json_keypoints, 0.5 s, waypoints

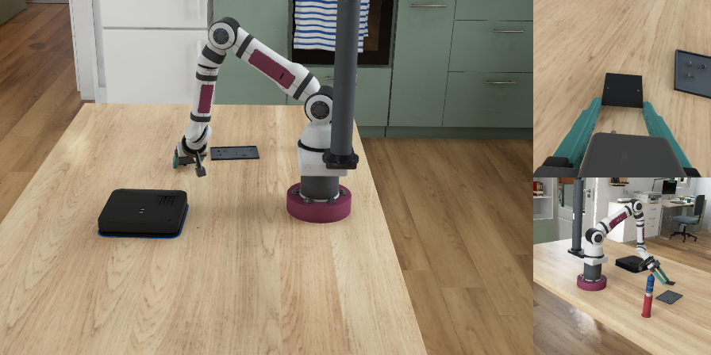R 374 -251 20, 22 -71 -67, -96 -29 0, 56. Camera 144 1802 893, 0 -91 -41, -100 0 1
{"arm": {"points": [347.6, -165.6, 100.4, 410.3, -239.7, 20.1, 337.2, -261.9, 19.9]}}

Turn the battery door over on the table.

{"arm": {"points": [356.6, -167.4, 138.5, 413.5, -232.9, 48.3, 345.4, -254.1, 48.9]}}
